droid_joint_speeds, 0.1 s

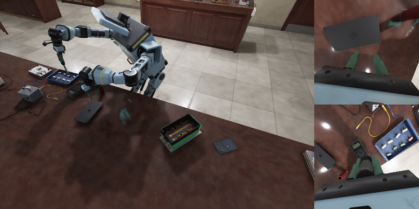R joints 128 26 -77 68 -96 99 -144, 650 -187 305, 20 2 -98, 10 -99 0, 29. L joints 121 38 -90 88 -89 91 -31, 573 225 163, 1 1 -100, -99 -17 -1, 44. Torso joints 381. Base. Camera 745 1231 1009, -43 -55 -72, -80 61 1

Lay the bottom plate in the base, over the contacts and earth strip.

[-0.02, 0.00, 0.00, 0.02, 0.00, -0.01, 0.02, 0.83, -0.20, -0.42, -0.05, -0.84, -0.13, -0.19, 0.55, 0.60, 0.007, 0.000, 0.000, 0.00]
